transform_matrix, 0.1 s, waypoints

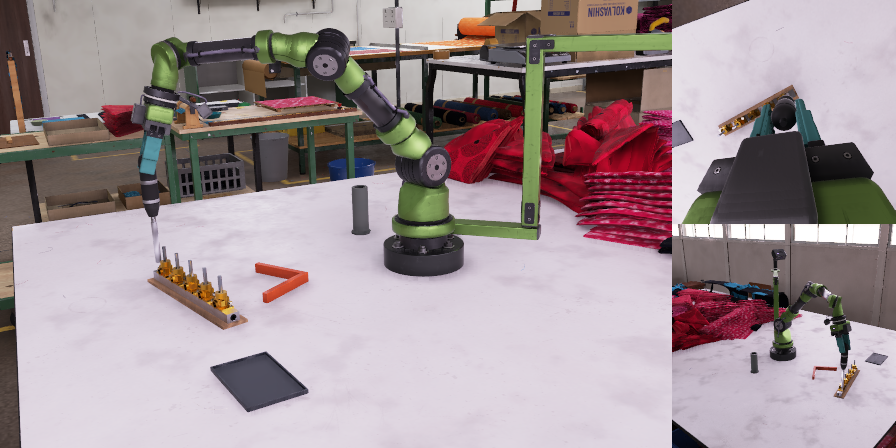R 257 -490 249, 20 -23 -95, -76 -65 0, 33. Camera 1451 399 540, -89 -36 -29, -37 93 -4
matrix: 0.618 -0.760 0.201 0.257 -0.724 -0.650 -0.231 -0.490 0.307 -0.002 -0.952 0.249; gripper: 0.033

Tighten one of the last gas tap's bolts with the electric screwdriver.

matrix: 0.607 -0.769 0.200 0.257 -0.732 -0.639 -0.234 -0.491 0.308 -0.004 -0.951 0.247; gripper: 0.000
